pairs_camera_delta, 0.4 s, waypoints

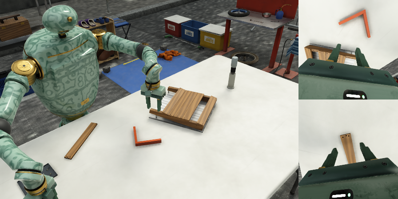R -376 404 922, 6 82 57, 34 -56 76, 70. L 23 38 1216, 5 82 56, -88 -23 41, 46. Base. Camera 893, -6 -82 -57

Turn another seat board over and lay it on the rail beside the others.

R: position x=+2 y=+19 z=+10 | L: position x=+0 y=+0 z=+0 rotation rx=+0.2 ry=+0.3 rz=-0.4 | base forward=+0 left=+0 turn_left=+0.0
